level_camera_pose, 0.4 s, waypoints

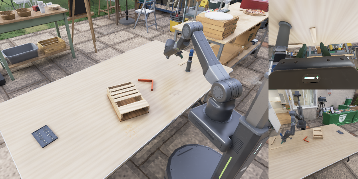R 419 779 1526, 54 71 45, -65 1 76, 48. Base. Camera 1645, 0 61 79, 100 0 0
R605695632554571545435501576048 B500500500

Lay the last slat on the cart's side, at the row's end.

R618705643557563552432500574048
